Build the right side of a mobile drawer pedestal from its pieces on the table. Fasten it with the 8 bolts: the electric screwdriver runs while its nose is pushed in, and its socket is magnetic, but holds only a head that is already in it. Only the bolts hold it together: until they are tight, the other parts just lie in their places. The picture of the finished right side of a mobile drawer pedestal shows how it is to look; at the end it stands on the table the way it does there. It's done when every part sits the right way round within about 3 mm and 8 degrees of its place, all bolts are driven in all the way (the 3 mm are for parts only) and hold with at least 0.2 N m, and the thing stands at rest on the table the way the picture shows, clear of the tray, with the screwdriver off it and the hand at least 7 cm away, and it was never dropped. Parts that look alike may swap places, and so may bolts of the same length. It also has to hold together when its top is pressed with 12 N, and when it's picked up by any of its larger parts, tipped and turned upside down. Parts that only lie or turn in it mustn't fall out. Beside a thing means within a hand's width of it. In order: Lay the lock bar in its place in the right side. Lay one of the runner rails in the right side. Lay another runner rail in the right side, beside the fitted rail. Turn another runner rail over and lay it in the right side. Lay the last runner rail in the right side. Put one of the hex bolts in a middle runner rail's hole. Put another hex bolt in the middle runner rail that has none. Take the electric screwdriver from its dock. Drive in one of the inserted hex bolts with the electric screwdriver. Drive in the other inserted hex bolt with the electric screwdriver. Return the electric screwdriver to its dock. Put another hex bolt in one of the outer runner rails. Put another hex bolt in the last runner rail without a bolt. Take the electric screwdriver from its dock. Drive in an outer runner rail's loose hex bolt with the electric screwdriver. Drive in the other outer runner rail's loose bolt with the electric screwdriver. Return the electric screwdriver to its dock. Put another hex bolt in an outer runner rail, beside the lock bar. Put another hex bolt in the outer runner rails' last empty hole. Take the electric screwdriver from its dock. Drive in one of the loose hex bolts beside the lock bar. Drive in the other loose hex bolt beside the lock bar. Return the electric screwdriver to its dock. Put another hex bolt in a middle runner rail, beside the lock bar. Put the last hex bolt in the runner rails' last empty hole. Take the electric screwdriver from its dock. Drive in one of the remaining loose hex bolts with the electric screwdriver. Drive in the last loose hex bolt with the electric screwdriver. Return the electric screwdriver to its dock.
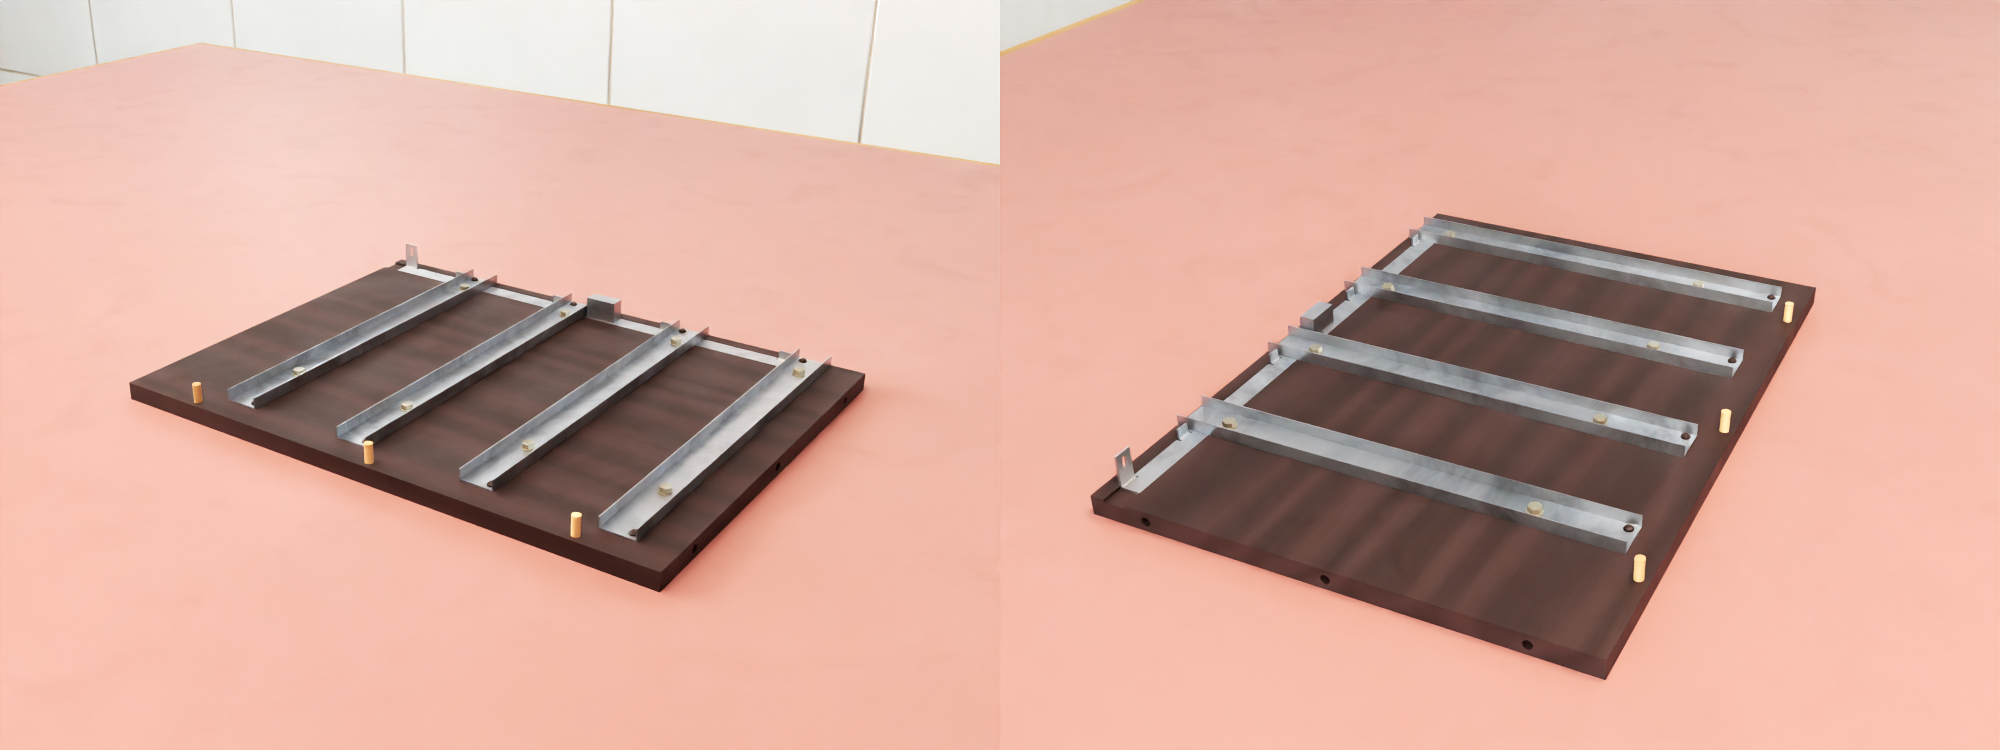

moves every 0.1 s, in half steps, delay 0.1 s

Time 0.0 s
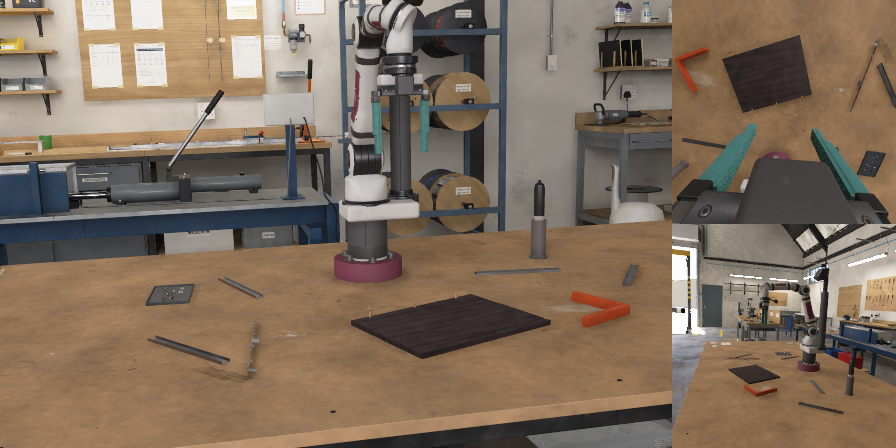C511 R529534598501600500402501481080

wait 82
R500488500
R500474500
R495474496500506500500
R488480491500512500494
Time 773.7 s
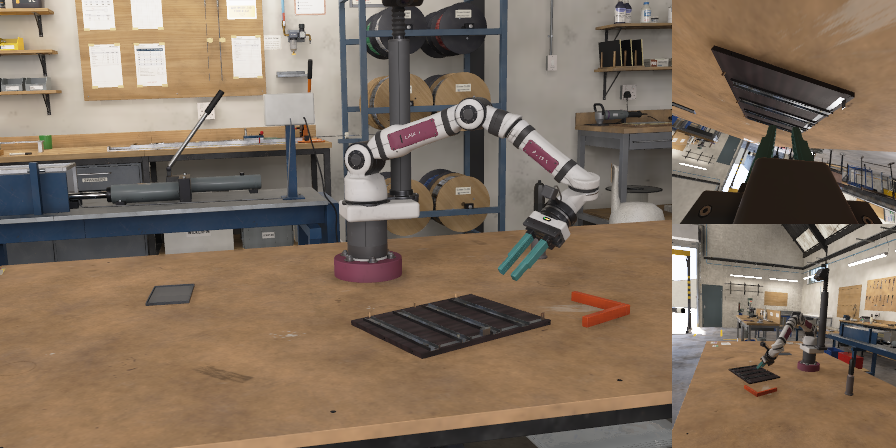C511 R581595597432565466559521422022

R534478581526494488500
R535478579526494488505
R533480578526494486500
R532480576526492486500
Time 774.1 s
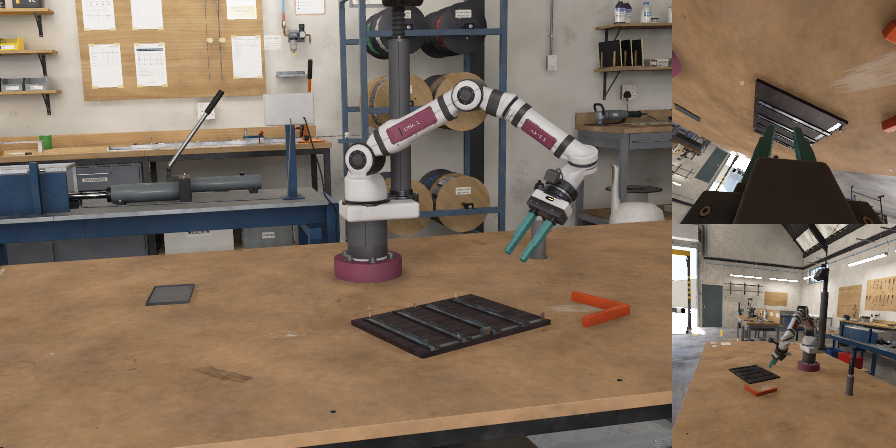C511 R589590615439576475565530430027

R530482573526492488500
R530482573525492486504
R530482573525492486500
R529482571525492486503
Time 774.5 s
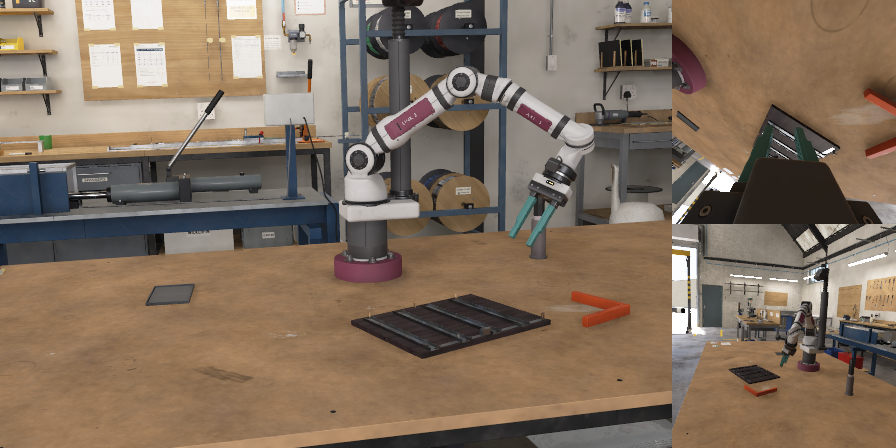C511 R597585633450586487574535442031

R530484569523492485500
R530484569523492485500
R529484571523490483500
R532484569523490483505
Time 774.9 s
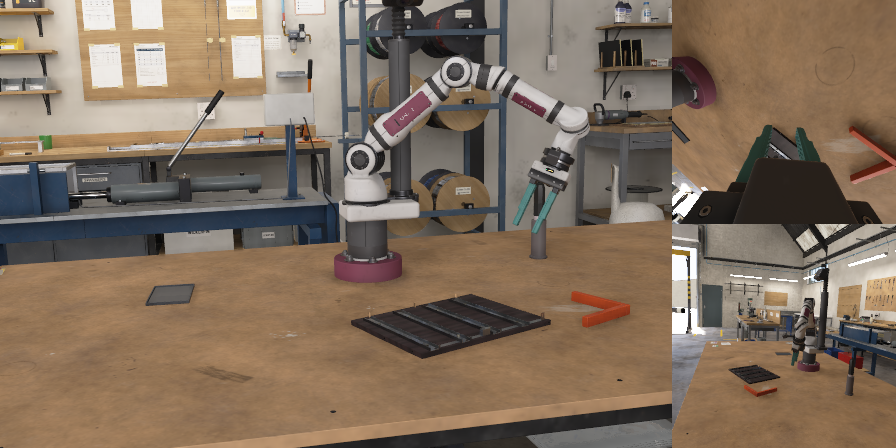C511 R602582647459591497580535452034

R533486568523490483500
R533486568521490482500
R532486569521490482500
R533488572521490482505
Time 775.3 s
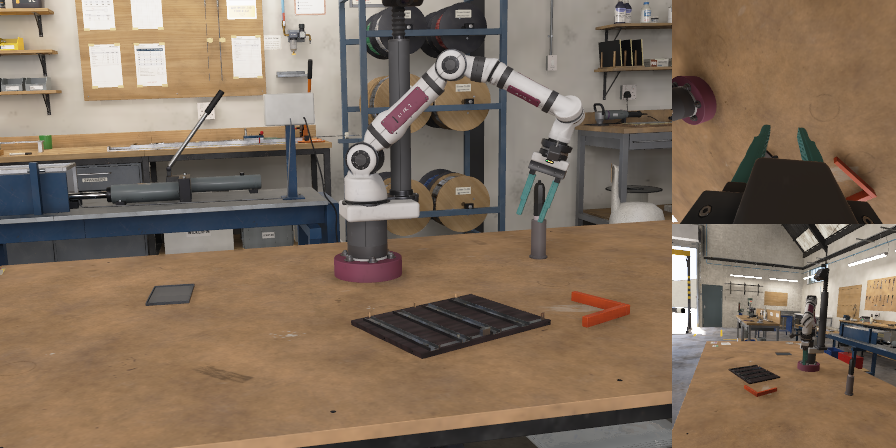C511 R609578662470595509588531464039

R533488572520490482500
R535488573520490480500
R537488573520488480500
R536488575520488480504
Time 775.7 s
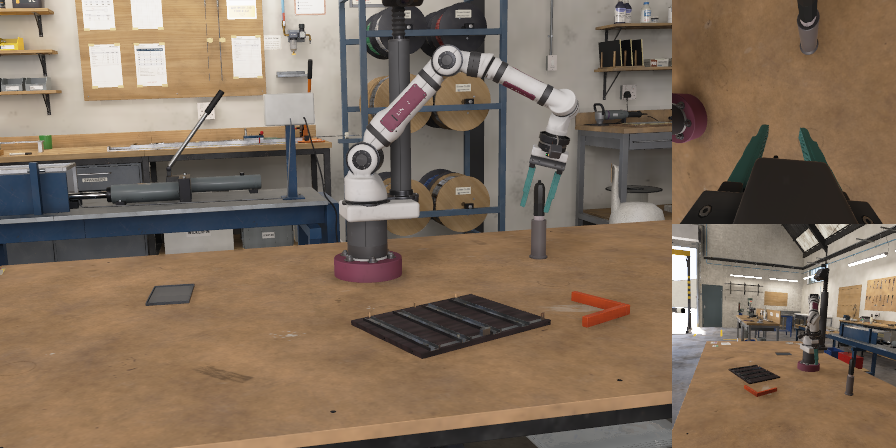C511 R616575678481596521594524475044

R535490577520490480500
R535490579518490479503
R536492582518490479500
R534496581517490478500
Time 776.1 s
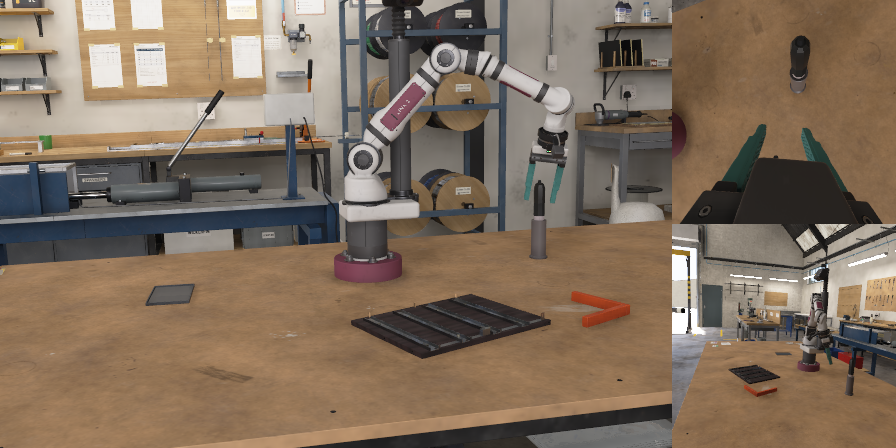C511 R623573695493594533598512486051

R527508570513494483500
R518520556510496489500
R510526536
R506526519503500497500
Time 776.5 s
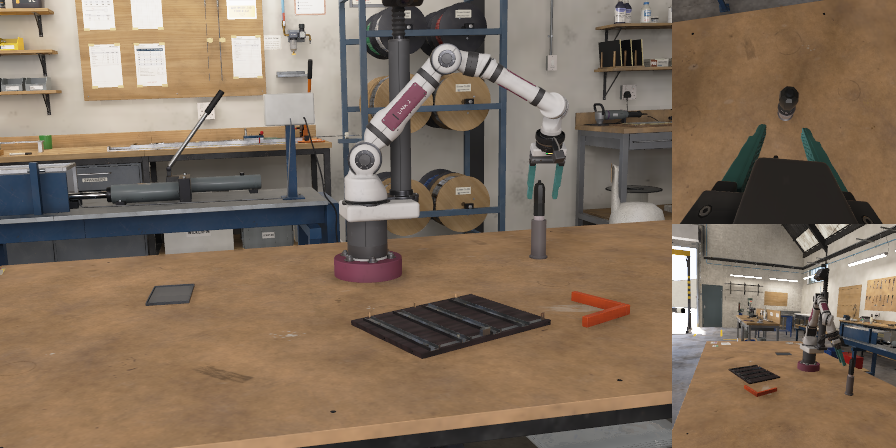C511 R628574710501591541600502492051

R503516510
R501506503501500498500
hold
hold
